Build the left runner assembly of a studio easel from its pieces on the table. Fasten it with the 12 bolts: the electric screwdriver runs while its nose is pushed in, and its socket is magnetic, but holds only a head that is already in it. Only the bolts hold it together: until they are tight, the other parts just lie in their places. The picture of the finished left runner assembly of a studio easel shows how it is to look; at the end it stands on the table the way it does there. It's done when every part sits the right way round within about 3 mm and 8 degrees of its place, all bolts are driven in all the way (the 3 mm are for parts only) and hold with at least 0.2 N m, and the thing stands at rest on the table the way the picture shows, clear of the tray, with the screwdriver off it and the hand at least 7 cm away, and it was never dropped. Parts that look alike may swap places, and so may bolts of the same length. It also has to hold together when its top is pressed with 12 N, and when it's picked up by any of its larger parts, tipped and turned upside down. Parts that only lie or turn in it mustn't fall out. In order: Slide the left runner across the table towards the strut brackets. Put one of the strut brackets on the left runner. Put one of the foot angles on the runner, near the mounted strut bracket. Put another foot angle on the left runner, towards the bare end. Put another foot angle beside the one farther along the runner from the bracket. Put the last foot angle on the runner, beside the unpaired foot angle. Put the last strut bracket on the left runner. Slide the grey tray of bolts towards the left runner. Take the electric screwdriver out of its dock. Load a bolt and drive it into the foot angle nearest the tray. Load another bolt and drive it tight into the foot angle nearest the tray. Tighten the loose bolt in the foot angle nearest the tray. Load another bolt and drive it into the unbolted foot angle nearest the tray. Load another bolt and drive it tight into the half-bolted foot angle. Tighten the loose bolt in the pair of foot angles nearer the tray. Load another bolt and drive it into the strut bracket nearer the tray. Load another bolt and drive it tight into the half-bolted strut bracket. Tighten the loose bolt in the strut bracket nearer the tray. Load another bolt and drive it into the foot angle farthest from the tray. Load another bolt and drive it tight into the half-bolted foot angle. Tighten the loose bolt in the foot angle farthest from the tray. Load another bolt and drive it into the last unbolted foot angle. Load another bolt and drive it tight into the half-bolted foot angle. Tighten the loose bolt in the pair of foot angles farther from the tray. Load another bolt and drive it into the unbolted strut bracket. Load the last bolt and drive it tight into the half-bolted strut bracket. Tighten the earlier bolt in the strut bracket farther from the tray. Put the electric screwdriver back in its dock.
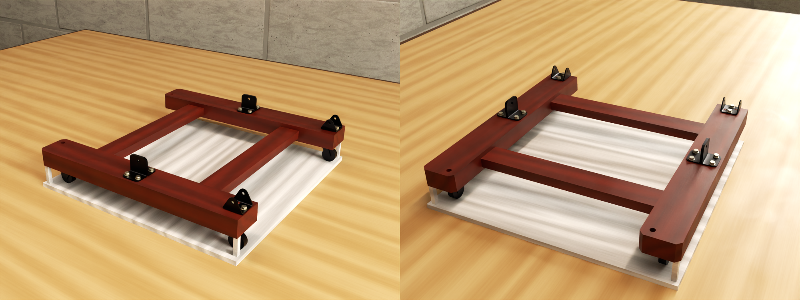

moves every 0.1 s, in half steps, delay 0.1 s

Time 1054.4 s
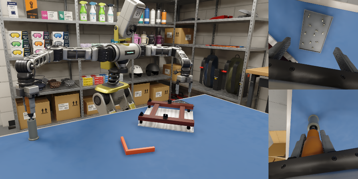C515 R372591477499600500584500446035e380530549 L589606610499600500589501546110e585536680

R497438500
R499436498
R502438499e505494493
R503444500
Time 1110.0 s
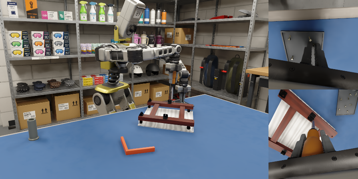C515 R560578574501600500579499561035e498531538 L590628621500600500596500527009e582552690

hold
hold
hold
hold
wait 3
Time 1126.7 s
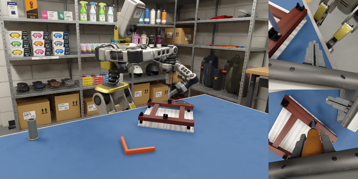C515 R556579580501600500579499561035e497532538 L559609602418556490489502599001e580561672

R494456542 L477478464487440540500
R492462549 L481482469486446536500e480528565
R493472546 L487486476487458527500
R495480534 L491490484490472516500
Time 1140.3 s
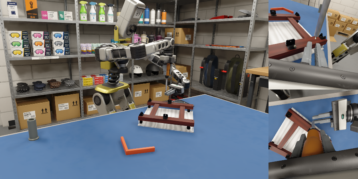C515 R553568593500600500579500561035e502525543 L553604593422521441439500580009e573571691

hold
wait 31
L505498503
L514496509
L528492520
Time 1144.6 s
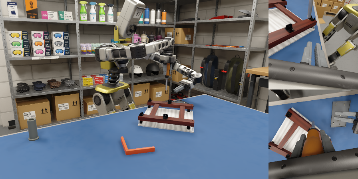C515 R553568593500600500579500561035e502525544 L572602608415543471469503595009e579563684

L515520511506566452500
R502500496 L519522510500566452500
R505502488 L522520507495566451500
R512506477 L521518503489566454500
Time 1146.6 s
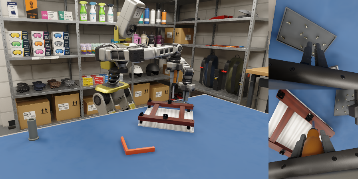C515 R562577575500600500579500561035e499530540 L593620605500600500564500423009e583549675

L506506498500538500500
L504504499500522500500
hold
hold
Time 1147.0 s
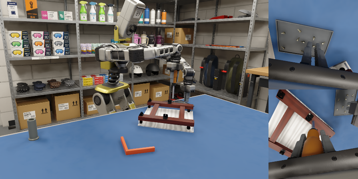C515 R562577575501600500579499561035e499530540 L594621605499600500543501410009e584549674

hold
hold
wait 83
L501502502500502500500
L505508503
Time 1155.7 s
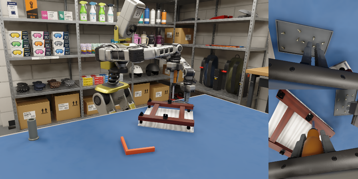C515 R562577575501600500579499561035e499530540 L594621605499600500543500410009e584549674

L512516508
L516522510
L514524509
L508524506
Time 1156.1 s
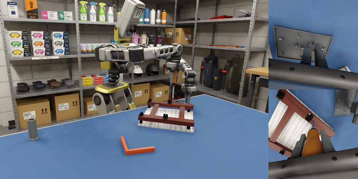C515 R562577575501600500579499561035e499530540 L597624606499600500543500409009e583550675

L505518503
L501510502
L500504500
hold
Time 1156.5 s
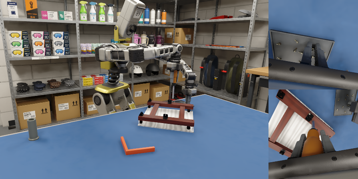C515 R562577575501600500579499561035e499530540 L598628607499600500543500409009e583552675

L500502500500500500497
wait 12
L500500500
L500498500
L501494502
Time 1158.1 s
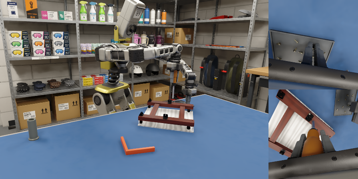C515 R562577575501600500579499561035e499530540 L598628607499600500543500409006e583552674

L504490502
L507492502
L507498502
L506504500
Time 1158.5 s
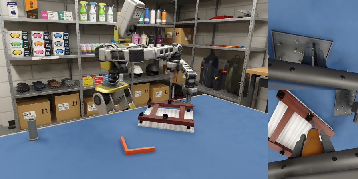C515 R562577575501600500579499561035e499530540 L599626607499600500542500409006e583551675

L504508499
L502508499
hold
hold
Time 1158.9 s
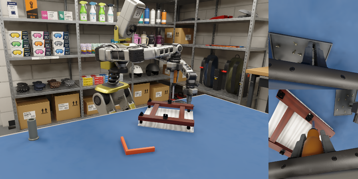C515 R562577575501600500579499561035e499530540 L599628607499600500543500410006e583552674

L500502500500500500505
hold
L500502500
hold
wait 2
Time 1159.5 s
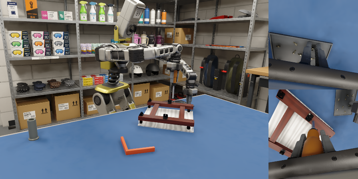C515 R562577575501600500579499561035e499530540 L599628607499600500543500410011e583552674

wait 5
L500498500
L500494500
L496484498
L489476494
L484474490500500500503
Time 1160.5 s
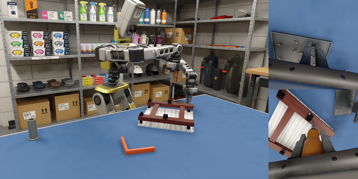C515 R562577575500600500579500561035e499530540 L599625607499600500542500409011e583552675

L482476492
L486484496
L493492498500500500496
L499498498
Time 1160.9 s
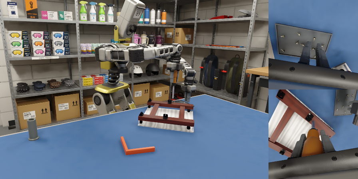C515 R562577575501600500579499561035e499530540 L595621606499600500542500409014e583550675

hold
hold
hold
hold
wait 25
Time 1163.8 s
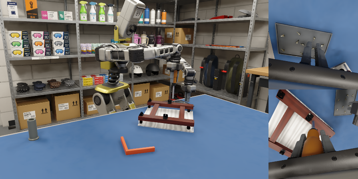C515 R562577575501600500579500561035e499530540 L595621605499600500543500409010e583550675

hold
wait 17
R498498501
R495500507 L500506500
R491504511 L500512500
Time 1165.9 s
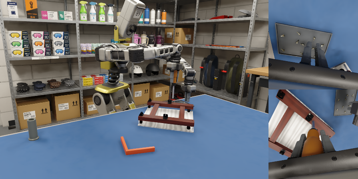C515 R562577575501600500579500561035e499530540 L595621605499600500542500409010e583550675

R489512512 L500518500
R492518509 L500522500
R497522505 L500524500
R498522501 L500520500
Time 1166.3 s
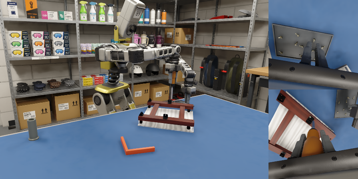C515 R561580578501600500579499561035e499532540 L595625605499600500543500410010e583551674

R501516502 L499512498e499498496
R501510502 L499506498
R501506502
R500506500 L500502500500500500496
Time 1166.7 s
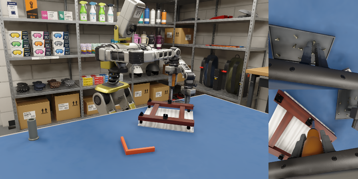C515 R561584578501600500579499561035e499533540 L595628605499600500543500410010e583552673

R498504501
R498504501 L498502501500500500497
hold
R499502498
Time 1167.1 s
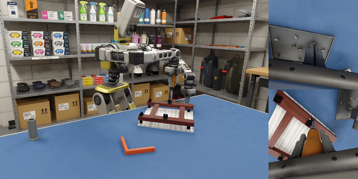C515 R560585578501600500579499561035e499534540 L595628605500600500543500410002e583552673

hold
R500504500
R500506500
hold
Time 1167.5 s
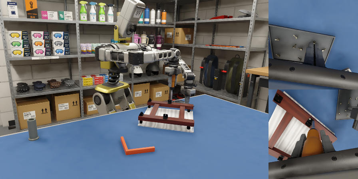C515 R560585578501600500579499561035e499534539 L595628605500600500543500409001e583552673

R499506498
hold
R500506500
hold
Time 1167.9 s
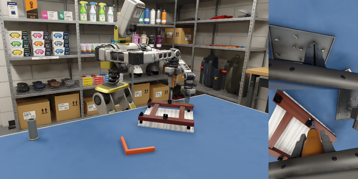C515 R560585578501600501579499561035e499534539 L595628605500600500543500409001e583552673

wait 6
R499506498
R500508500
R500512500
R500512500
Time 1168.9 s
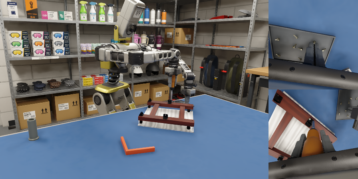C515 R560586578501600500579499561035e499534539 L595628605500600500543500409001e583552673

R500512500
hold
hold
hold
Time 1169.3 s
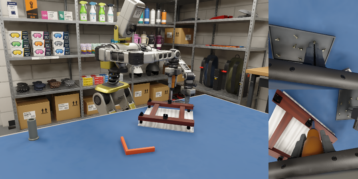C515 R560586578501600500579499561035e499534539 L595628605500600500543500410001e583552673

R502510499
hold
hold
hold
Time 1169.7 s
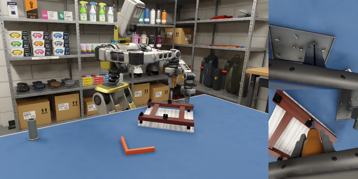C515 R561586578500600500579499561035e499535540 L595628605500600500543500410001e583552673

hold
R500510500
hold
hold
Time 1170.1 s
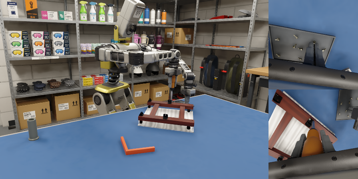C515 R561586578501600500579499561035e499535540 L595628605500600500543500410001e583552673

R500510500
hold
R500512500
hold
